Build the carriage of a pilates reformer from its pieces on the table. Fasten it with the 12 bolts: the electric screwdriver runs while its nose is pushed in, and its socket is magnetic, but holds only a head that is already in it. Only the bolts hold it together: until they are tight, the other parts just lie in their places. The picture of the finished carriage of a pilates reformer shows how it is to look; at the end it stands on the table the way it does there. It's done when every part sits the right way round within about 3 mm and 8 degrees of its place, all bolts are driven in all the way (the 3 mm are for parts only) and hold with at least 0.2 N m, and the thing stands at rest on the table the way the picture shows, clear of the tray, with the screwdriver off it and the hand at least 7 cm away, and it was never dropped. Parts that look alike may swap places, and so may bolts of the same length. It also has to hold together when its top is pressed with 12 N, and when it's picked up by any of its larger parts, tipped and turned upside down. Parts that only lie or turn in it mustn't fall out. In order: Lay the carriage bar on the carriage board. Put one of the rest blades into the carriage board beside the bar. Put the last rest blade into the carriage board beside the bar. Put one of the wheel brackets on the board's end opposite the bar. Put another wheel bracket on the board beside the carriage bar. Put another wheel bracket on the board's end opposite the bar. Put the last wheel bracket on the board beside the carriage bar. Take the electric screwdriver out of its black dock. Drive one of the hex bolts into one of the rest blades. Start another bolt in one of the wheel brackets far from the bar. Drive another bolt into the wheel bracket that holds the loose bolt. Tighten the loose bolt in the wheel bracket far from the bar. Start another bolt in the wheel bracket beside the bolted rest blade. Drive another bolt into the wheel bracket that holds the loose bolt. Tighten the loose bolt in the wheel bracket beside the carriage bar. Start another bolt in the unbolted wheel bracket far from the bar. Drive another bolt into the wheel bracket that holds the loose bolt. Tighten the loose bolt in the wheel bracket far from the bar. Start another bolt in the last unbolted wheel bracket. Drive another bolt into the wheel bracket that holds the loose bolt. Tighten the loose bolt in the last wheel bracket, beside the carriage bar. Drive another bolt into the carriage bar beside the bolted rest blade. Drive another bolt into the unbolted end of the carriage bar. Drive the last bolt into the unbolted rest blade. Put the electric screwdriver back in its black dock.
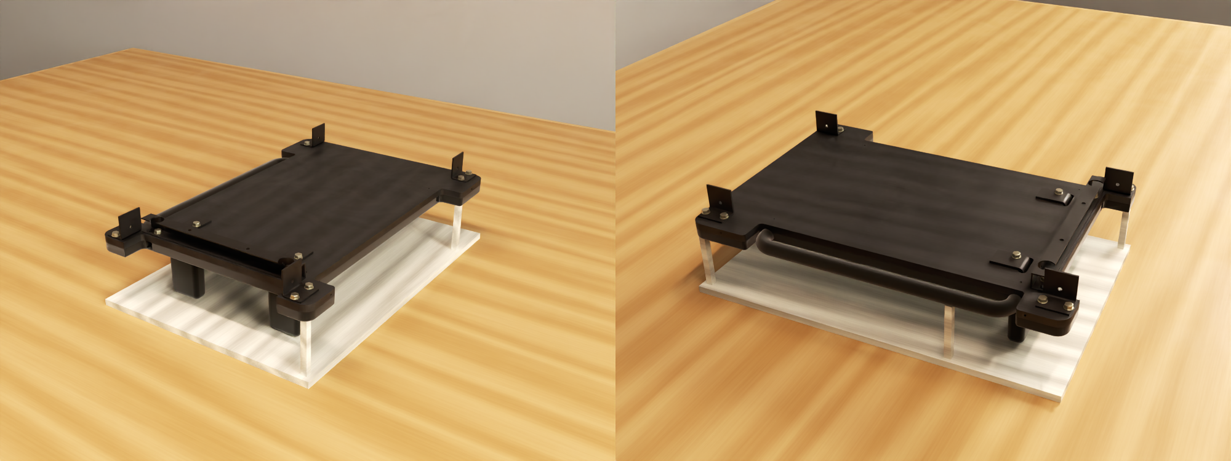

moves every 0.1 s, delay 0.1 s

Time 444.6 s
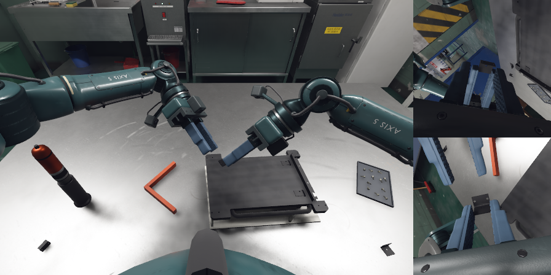C544 R505591327433573487548556567023e602563294 L497584329555549433541554573036e415545311 E500544

R490518534493518475500 L475496497523517486500
R491517535494520474500 L475496497525519486500
R492517534495522474500 L475496497525520486500
R492517533497523475500 L475496498524520487503
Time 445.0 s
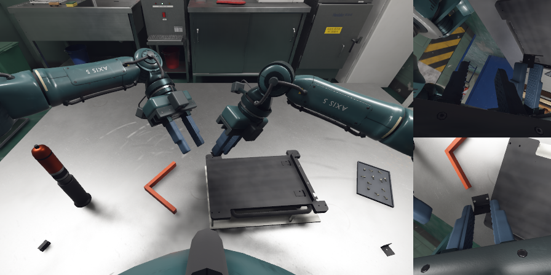C544 R501598342461592493582538543023e583556308 L486582328549562439568516571036e405543308 E500544

R492516531499522476500 L475497497523521488500
R492516529501521477500 L475496497523522489500
R494519521502517483500 L474495497523523489497e479492487
R497522511502510490500 L474494498523523490500
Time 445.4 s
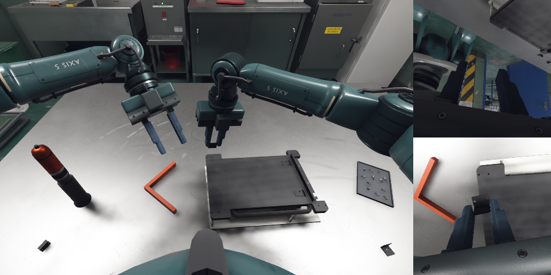C544 R498605354491600499598509516023e567552314 L476581326544572447585485550039e398542304 E500544

R500522505501504495500 L475494499523524491500
R500517502 L475495499522525492500
R500512501 L474497498521526493500
L474497498521526494500
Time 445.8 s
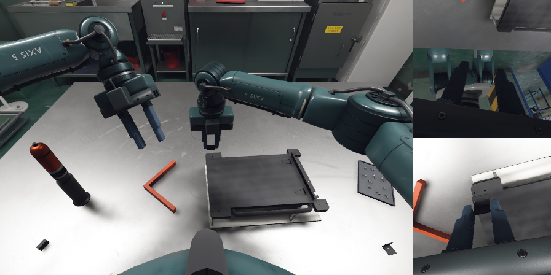C544 R498612357500600501600499507023e560553314 L463578325537584460592461501036e387537296 E500544

L475496499521526495505
L475495499521527496500
L475495499520527498500
L474495499520528499500e483495481
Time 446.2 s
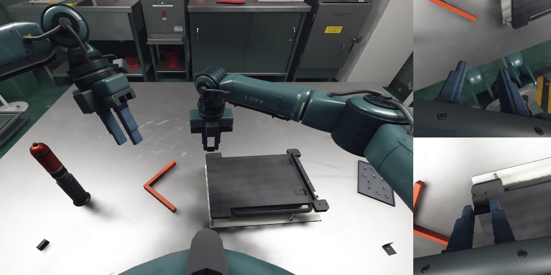C544 R498613357500600501600500507023e560553314 L453576325531591473582461459041e382537291 E500544

L475495498519528500500
L475495498519528501500
R500501499 L476496499518527503500
L477496500517526504503
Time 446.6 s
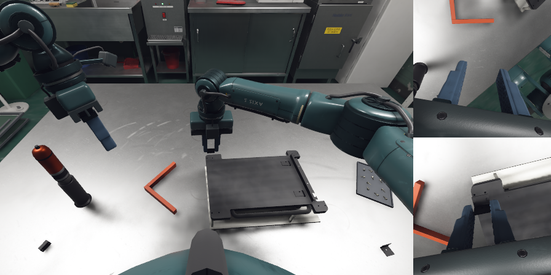C544 R498615357500600501600500508023e560554314 L440576325522597493552482417041e373538280 E500544

L482496500513521503500
L487497501509514502500
L493499501504507502497
hold
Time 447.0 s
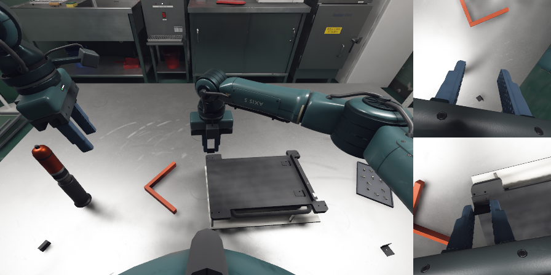C544 R498614357500600501600500508023e560554314 L433575325517598505528500404043e370538274 E500544

hold
L501500500500500500500
hold
L500500500
L500500500500500500503
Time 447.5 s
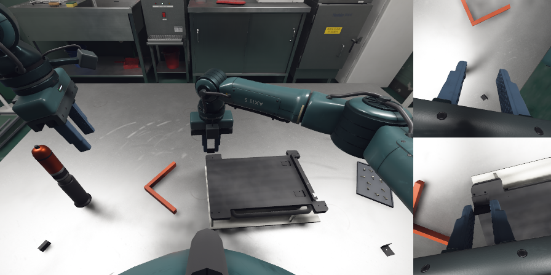C544 R498614357500600501600500507023e560554314 L433575325516599505527500404041e370538274 E500544

hold
L500500500500500500497
hold
hold
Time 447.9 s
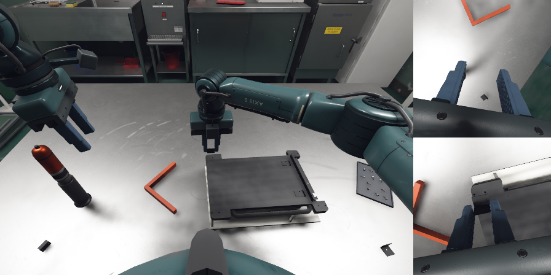C544 R498614357500600501600500507023e560554314 L433575325516599505527500404041e370538274 E500544

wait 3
L500500500500500500503
hold
L500500500500500500497
hold
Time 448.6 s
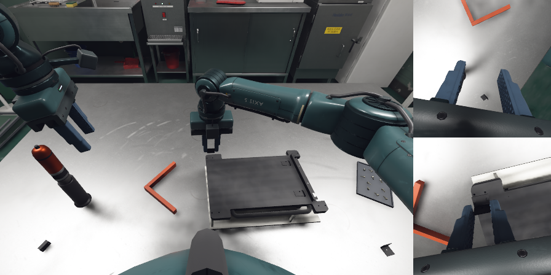C544 R498614357500600501600500508023e560554314 L433575325516599505527500404042e370538274 E500544

L500500500500500500497
hold
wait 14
R500502500
R500504500
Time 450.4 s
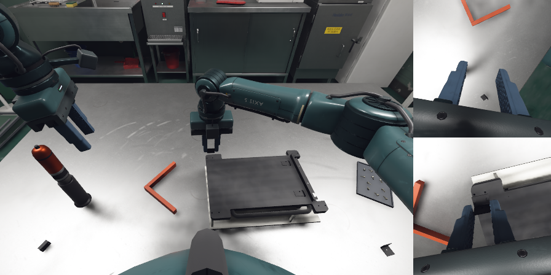C544 R498615357500600501600500507023e560554314 L433575325516599505527500404039e370538274 E500544

R500506500
R499506501
R499506500
R499505500
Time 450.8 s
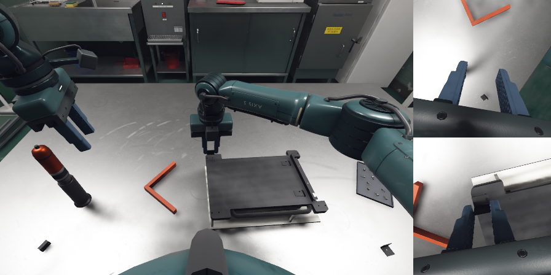C544 R498617357500600501600500508023e559556314 L433575325516599505527500404039e370538274 E500544

R499505500
R499505500
R500505500
R500505500
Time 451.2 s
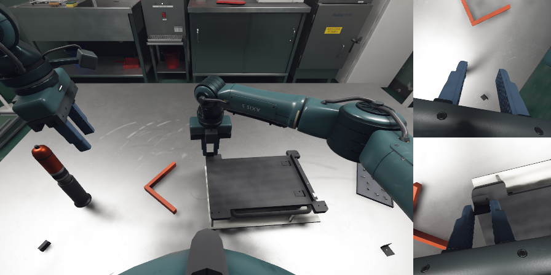C544 R497619357500600501600500508023e559557314 L433575325516599505527500404039e370538274 E500544

R500505500
R500505500
R500504499
hold
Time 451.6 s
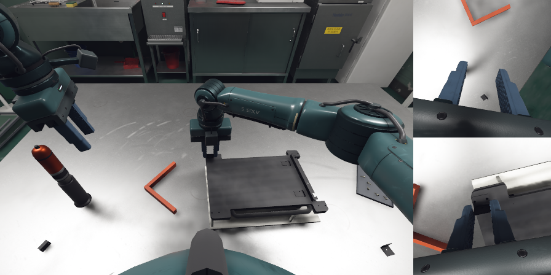C544 R497621357500600501600500508023e558558314 L433575325516599505527500404039e370538274 E500544

R500502499
R500503499
R500503498
R500500500
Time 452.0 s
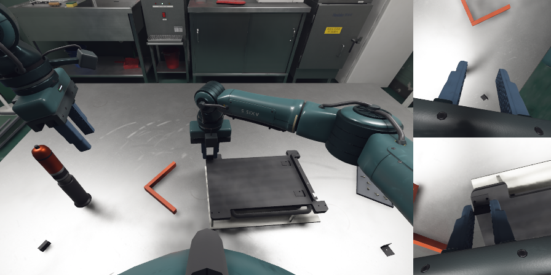C544 R497622356500600501600500507023e559558314 L433575325516599505527500404039e370538274 E500544

hold
hold
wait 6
R500500500500500500507
hold
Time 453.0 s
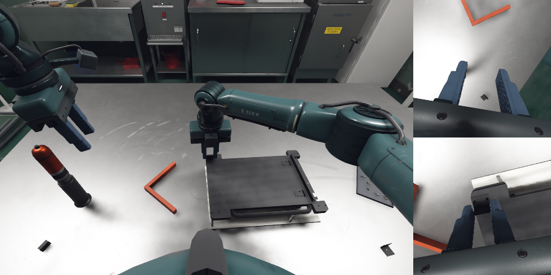C544 R497622356500600501600500508023e558558314 L433575325516599505527500404039e370538274 E500544

hold
hold
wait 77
R500496500 L496501497500502500504
R500489499 L489503492501506501500
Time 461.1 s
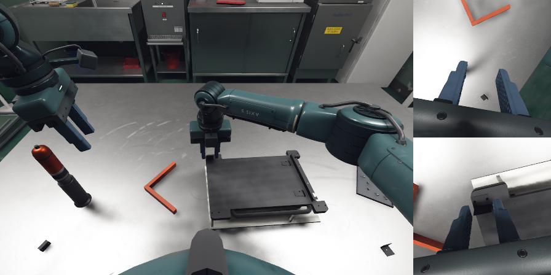C544 R497622356500600501600500508030e559558314 L433575325516599505527500404039e369538274 E500544

R500483499 L479507485502510503509
R500480500 L469511479502514504500
R499475500 L465519477502516504500
R499468500 L466527477501516504500
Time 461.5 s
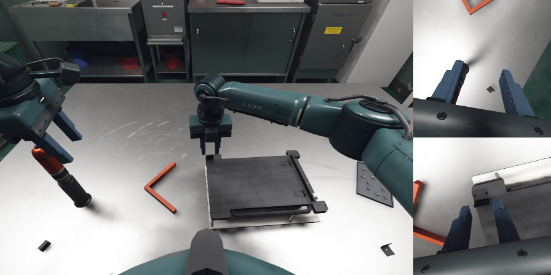C544 R497614356500600501600500507030e560554314 L422578318513599505510504401049e364540260 E500544

R500468500 L468533478500514504500
R500475500 L469535478500513503500
R500485500 L470536479500513503500
L471538481500514504500
